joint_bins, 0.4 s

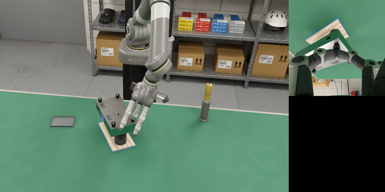R joints -28 37 -19 88 -28 72 2, 641 57 178, -2 -33 -94, 100 -10 1, 0, tips 0 -13 158, 30 118 162, 0 9 160, -30 118 163. Torso joints 712. Base. Camera 1739 199 1031, -82 -8 -56, -11 99 3

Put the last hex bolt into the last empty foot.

162 112 148 143 172 103 100 0 128 128 128 128 128 128 128 128 128 128 128 128 128 128 128 128
